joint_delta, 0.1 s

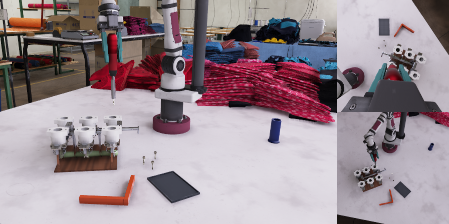R joints 20 3 95 -12 93 -101, 349 -62 348, 18 21 -96, 77 -64 1, 35. Camera 1215 547 495, -87 -40 -30, -43 90 3

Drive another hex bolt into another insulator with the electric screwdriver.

R533502548516469422490
